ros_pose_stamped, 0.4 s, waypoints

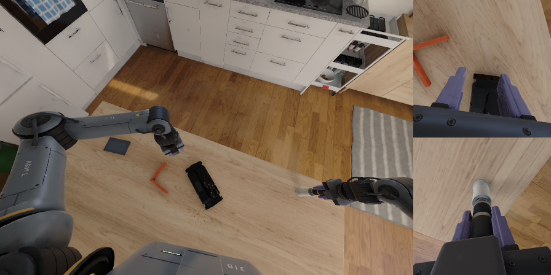R 317 -522 153, 0 0 -100, 88 47 0, 30. L 389 201 172, -1 0 -100, 62 -78 -1, 50. Base. Head 10 68. Camera 216 10 862, 37 7 -93, 18 -98 0
right_pose: {position: {x: 0.3170, y: -0.5222, z: 0.1535}, orientation: {x: -0.514, y: -0.858, z: -0.002, w: 0.001}}
right_gripper: {position: 0.0303}
left_pose: {position: {x: 0.3892, y: 0.2009, z: 0.1721}, orientation: {x: -0.944, y: -0.330, z: 0.002, w: 0.003}}
left_gripper: {position: 0.0498}
base: {forward: 0.0000, left: 0.0000, turn_left: 0.000}
head: {pan: 0.176, tilt: 1.185}

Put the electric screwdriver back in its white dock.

right_pose: {position: {x: 0.3168, y: -0.5232, z: 0.1489}, orientation: {x: -0.514, y: -0.858, z: -0.002, w: 0.000}}
right_gripper: {position: 0.0011}
left_pose: {position: {x: 0.3890, y: 0.2004, z: 0.1719}, orientation: {x: -0.944, y: -0.330, z: 0.002, w: 0.003}}
base: {forward: 0.0001, left: -0.0001, turn_left: 0.000}
head: {pan: 0.179, tilt: 1.186}
